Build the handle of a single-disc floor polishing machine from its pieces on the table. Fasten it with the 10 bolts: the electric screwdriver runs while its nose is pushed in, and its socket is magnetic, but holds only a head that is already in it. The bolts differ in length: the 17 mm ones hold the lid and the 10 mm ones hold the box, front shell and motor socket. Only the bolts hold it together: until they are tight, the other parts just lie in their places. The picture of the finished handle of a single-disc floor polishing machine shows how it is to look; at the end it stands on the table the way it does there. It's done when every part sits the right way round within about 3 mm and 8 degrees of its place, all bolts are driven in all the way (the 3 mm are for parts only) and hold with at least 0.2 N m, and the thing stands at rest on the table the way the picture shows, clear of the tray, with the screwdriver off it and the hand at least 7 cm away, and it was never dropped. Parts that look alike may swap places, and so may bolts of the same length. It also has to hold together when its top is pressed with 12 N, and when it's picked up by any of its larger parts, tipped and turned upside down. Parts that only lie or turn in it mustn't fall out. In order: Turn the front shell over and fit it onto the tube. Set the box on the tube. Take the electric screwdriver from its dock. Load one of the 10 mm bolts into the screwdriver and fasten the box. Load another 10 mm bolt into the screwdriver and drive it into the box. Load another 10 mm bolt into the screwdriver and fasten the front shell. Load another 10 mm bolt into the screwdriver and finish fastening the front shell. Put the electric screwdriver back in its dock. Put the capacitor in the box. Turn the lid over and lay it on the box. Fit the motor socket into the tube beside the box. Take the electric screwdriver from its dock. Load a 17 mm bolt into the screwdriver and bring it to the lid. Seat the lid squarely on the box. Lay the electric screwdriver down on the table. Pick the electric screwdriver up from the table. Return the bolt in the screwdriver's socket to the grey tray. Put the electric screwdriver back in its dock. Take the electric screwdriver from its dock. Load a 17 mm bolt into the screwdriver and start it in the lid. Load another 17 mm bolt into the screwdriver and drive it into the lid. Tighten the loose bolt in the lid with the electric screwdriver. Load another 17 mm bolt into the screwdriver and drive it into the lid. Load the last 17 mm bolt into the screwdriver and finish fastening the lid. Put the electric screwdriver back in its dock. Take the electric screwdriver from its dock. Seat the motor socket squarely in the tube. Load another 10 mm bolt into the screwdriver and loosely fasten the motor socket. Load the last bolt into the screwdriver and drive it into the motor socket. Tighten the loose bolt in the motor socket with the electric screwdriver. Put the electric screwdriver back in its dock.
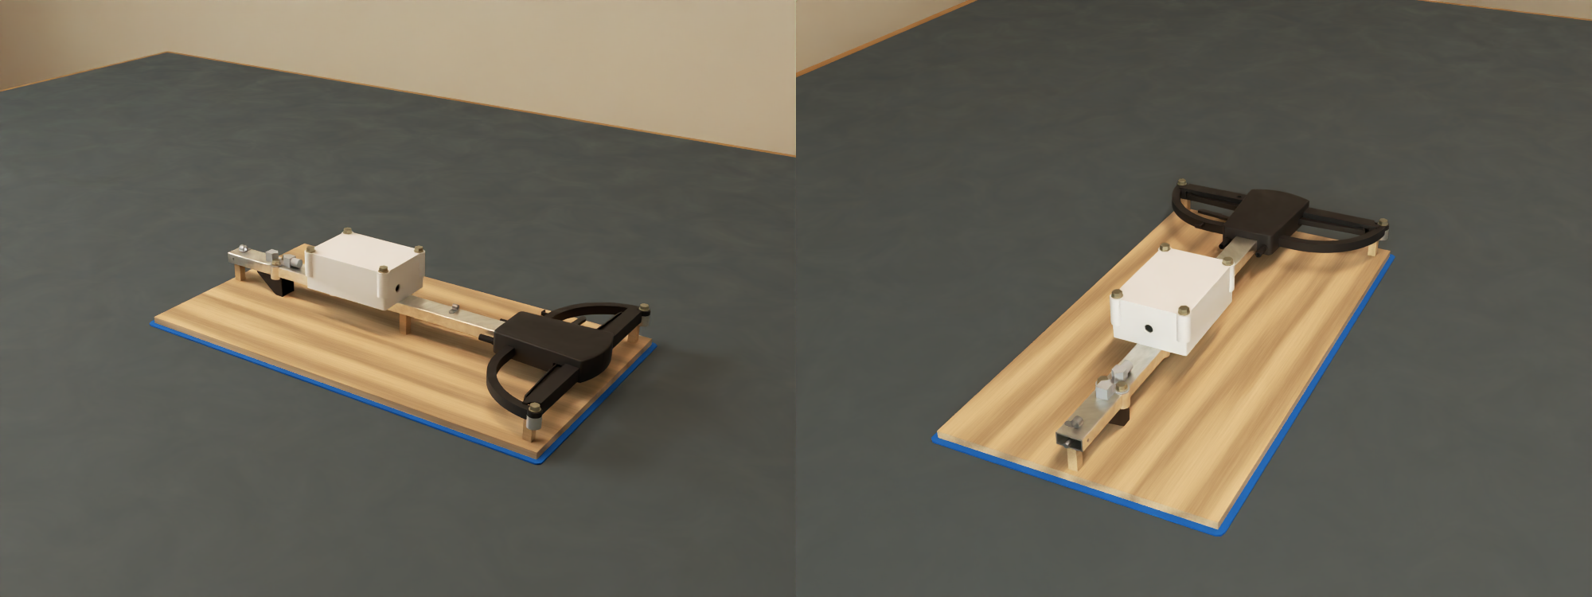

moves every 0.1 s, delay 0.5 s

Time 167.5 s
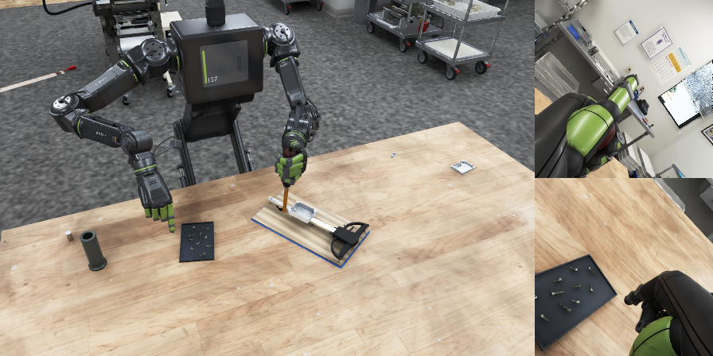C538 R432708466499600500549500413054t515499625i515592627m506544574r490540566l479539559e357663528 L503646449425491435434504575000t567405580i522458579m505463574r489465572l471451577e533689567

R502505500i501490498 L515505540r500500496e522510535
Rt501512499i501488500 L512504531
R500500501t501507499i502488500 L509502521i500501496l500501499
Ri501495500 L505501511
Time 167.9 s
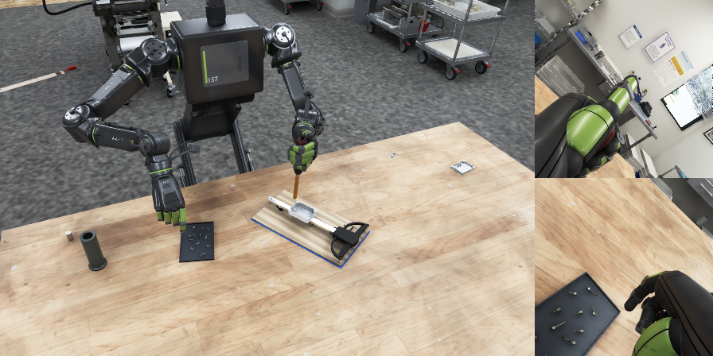C538 R440709463500600500538500408033t516513611i516580612m506544574r490540566l479539559e364667523 L511649467426491434433504574000t567405580i522458579m505463574r489465572l471451577e541699582

Rt500503500i500495500
Rt500505500i500496500 L500498501500500499500m501500495
Rt500499499i501494498m500500499 Ll500501498
Rt500506496i502489494m500500497r500500498l500500498
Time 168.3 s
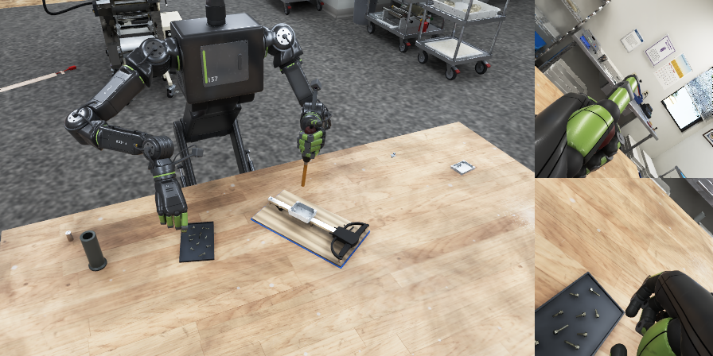C538 R441711463500600500538500407013t517527607i517567608m506544574r490540566l479539559e365668523 L517651482426490433433504574000t567405580i522458579m505463574r489465572l471451577e547702594

Rt501512493i503486491m500500497r500500497 Lr500500496
Rt501510495i502491495m500500497r500500497l501500497
Rt500496503i498508505m500500502r500500502l500500502
Rt499496503m500500502r500500502l500500502 Lr500499496
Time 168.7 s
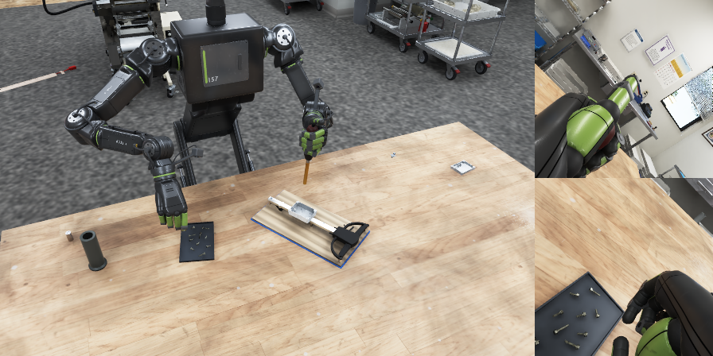C538 R440711463500600500538500408004t518533607i518560608m506544574r490540566l479539559e364668523 L518652483426490434433504574000t567405580i522458579m505463573r489465572l471452577e548702595

Ri498508504m500500503r500500502 Li500501496
Rt500499502r500500501l500500501
hold
Lm500499495
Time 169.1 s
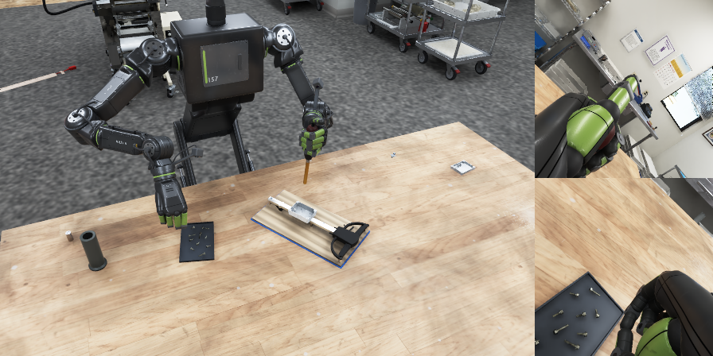C538 R440711463500600500538500408000t518538603i520551604m506543571r490540563l479539557e364668523 L518652483426490434433505574000t567405580i522458578m505464573r489465571l471453577e548702594

hold
hold
hold
hold
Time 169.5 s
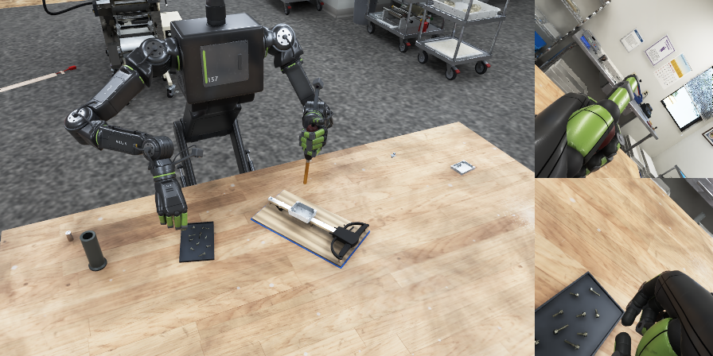C538 R440711463500600500538500408002t518535607i518559608m506544574r490540566l479539560e364668523 L518652483426490434433505574000t567405580i521459578m505464573r489465571l471453576e548702594

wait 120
R501501504501498499500
R502506508502494497500i500499500
R503513515504487495500
R504519522506481493500
R505522524506479492500
R506523523506480491500
R504522517504484492500
R502519510502490494500
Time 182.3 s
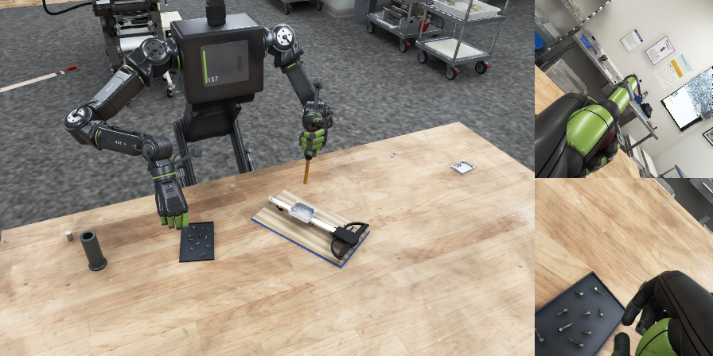C538 R441713465502600502544501410002t518535607i518559608m506544574r490540566l479539560e362668525 L518652483426490434433505574000t567405580i521459578m505464573r489465571l471453576e548702594

R501516505501495497500
R501512503
R501507502
R501504501
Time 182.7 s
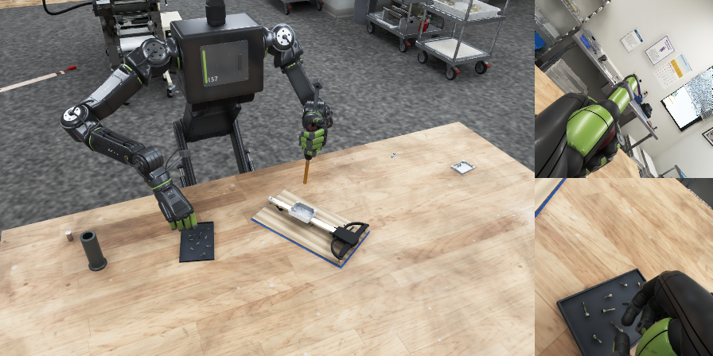C538 R444723475512598513568502427001t518535607i518558608m506544574r490540566l479539560e359670529 L518652483426490434433505574000t567405580i521459578m505464573r489465571l471453576e548702594

hold
hold
hold
Rt500501501
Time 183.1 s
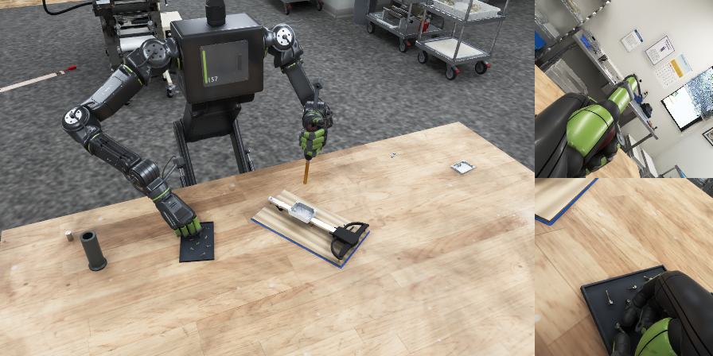C538 R444730476515598515573499432001t518535606i518558608m506543574r490540566l479539560e359672530 L518652483426490434433505574000t567405580i521459578m505464573r489465571l471453576e548702594

Ri500501501
Rt499500500i500499500
Rt500502499i500497499m500500499r500501499l500500499
Rt500504498i501495498m500500497r500500497l501500497
Rt500505498i501495498m500500497
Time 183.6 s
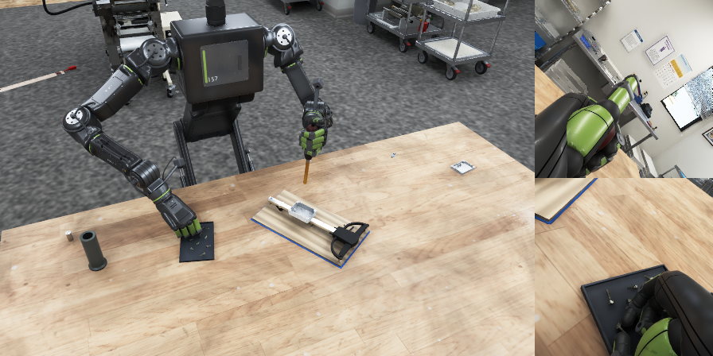C538 R444730476515598515573499432000t518536606i519558607m506543574r490540566l479539560e359672530 L518652483426490434433505574000t567405580i521459578m505464573r489465571l471453576e548702594

Rt500505499m500500497r500500497l501501497
Ri500497499m500500497r500500497l501500497
R501502502t500504499m500500497r500500497l500500498
Ri500497499m500500497r500500497l500500498
Rt500504499m500500497r500500497l500500498
Ri501496499m500500497l500501498
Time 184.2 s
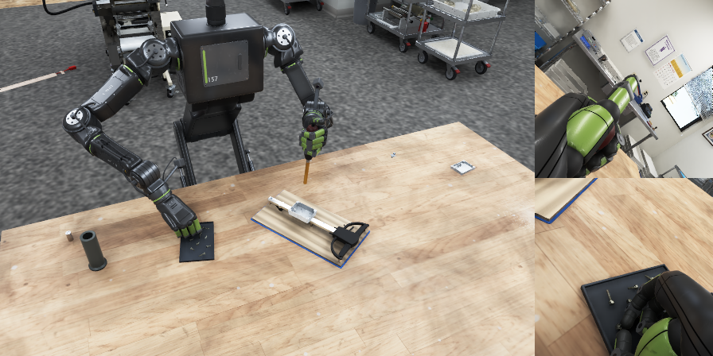C538 R444730476515598515573500432000t518538604i519553606m506543571r490540563l479539557e359672530 L518652483426490434433505574000t567405580i521459578m505464573r489465571l471453576e548702594

Rt501505499m500500497r499501498l500501498
hold
R500502502m500501498l500501499
R500501502t500505498i500496498r500501499l500501499
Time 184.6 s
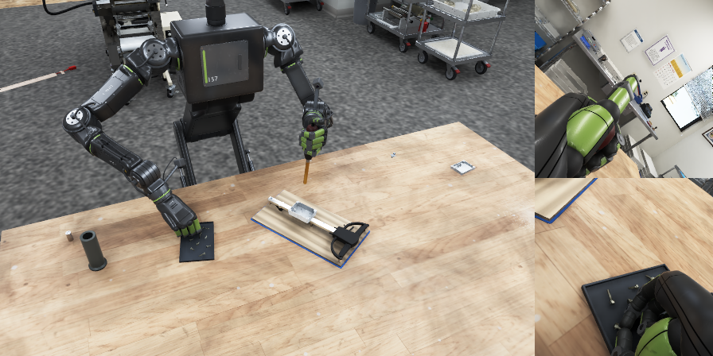C538 R444730476514598515573500432000t518539604i519553606m506544567r491540559l479540554e359672530 L518652483426490434433505574000t567405580i521459578m505464573r489465571l471453576e548702594

R500500501m500501499
R500498501r500502499
R499495501
R499491501
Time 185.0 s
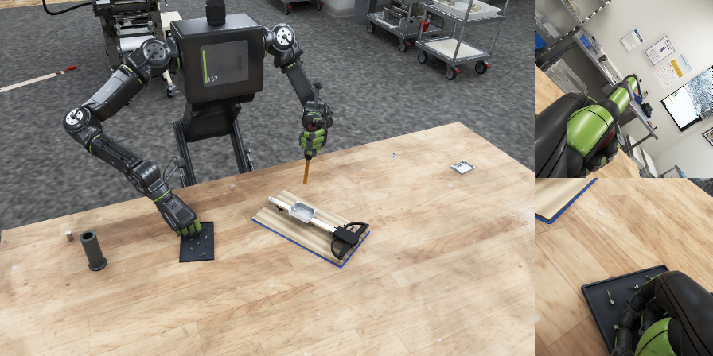C538 R444730476515598515573499432000t518539605i520552607m506544564r490541557l479541552e359672530 L518652483426490434433505574000t567405580i521459578m505464573r489465571l471453576e548702594

R499489501500500500500
hold
hold
hold
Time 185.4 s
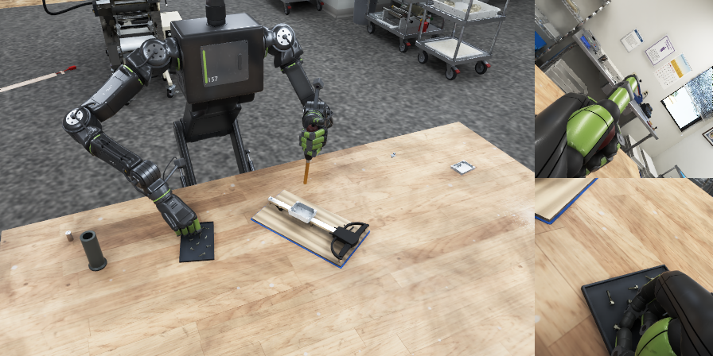C538 R444730476514598515573500432000t518540605i519553607m506545563r490542556l478542551e359672530 L518652483426490434433505574000t567405580i521459578m505464573r489465571l471453576e548702594

hold
hold
hold
hold
